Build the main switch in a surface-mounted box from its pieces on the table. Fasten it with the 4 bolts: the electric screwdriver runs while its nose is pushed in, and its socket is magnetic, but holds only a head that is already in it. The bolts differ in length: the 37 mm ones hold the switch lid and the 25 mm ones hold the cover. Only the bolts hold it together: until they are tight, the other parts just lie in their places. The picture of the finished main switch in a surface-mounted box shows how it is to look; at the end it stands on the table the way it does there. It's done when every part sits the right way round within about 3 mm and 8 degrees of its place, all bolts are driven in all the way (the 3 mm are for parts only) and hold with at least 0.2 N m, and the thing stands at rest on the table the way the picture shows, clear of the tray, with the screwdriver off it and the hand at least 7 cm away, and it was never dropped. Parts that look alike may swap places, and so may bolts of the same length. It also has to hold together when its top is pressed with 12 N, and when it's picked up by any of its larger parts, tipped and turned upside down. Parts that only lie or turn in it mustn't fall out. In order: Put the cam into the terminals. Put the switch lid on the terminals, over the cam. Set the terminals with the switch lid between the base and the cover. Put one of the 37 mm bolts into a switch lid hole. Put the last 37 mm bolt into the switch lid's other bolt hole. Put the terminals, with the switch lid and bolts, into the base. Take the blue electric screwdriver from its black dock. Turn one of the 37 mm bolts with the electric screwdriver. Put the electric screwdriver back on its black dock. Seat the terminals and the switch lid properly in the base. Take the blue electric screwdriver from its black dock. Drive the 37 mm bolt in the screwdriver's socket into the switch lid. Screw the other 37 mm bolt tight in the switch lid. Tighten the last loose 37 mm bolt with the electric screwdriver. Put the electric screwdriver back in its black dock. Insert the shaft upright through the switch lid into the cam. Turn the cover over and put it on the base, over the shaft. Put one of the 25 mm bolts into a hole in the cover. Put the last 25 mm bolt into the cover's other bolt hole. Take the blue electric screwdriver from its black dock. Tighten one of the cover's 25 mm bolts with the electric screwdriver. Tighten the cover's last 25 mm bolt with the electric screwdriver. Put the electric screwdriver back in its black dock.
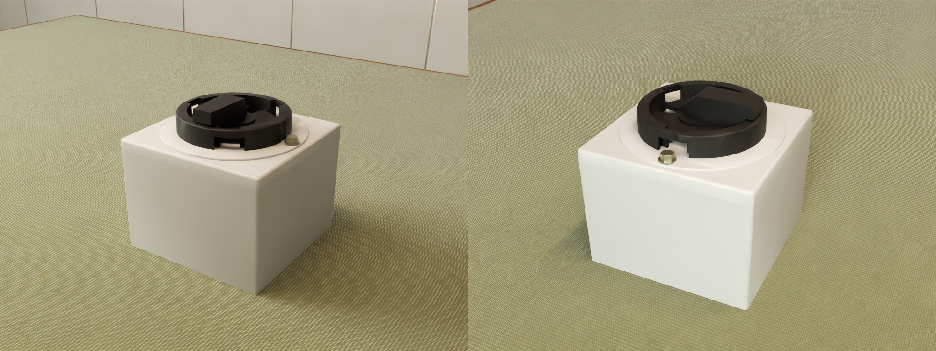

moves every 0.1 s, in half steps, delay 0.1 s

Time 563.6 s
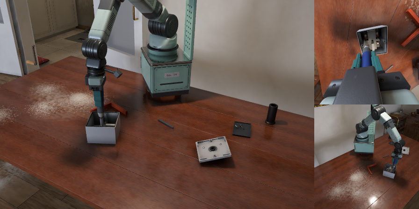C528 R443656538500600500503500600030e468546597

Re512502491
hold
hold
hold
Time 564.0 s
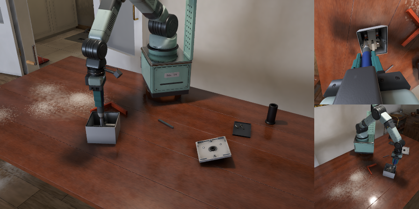C528 R443656538500600500503500600030e469546596

hold
hold
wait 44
R499508502
hold
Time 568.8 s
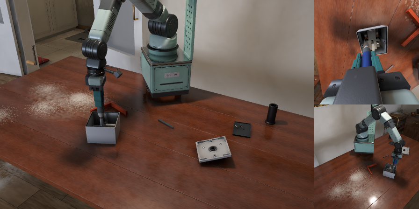C528 R443656538500600500503500600030e469546596

R499508502
R499508502
hold
R499508502
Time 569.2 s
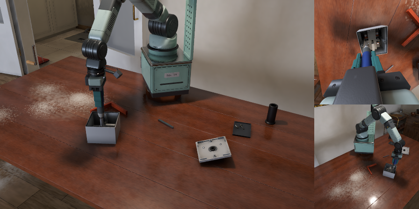C528 R443657538500600500503500600030e469546596

hold
R499508502
hold
R499508502
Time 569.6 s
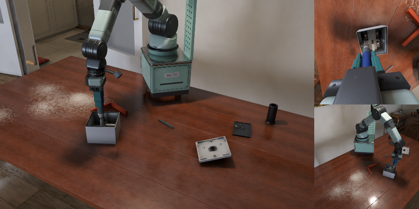C528 R443657538500600500503500600030e469546596

hold
R499508502
hold
R499508502
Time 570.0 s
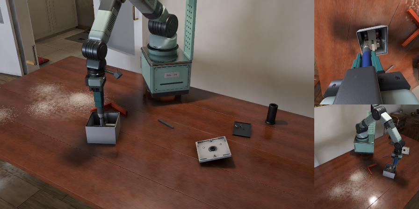C528 R443657538500600500503500600030e469546596

hold
hold
hold
Re514502490
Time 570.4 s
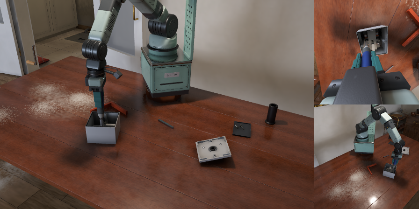C528 R443657538500600500503500600030e469546596

hold
hold
hold
hold
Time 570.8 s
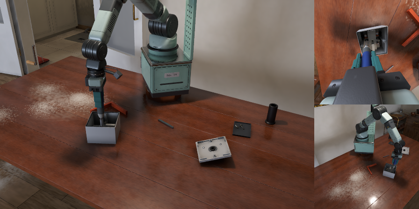C528 R443657538500600500503500600030e470546595

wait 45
R499484502
R499452502
R500444500
R501466498
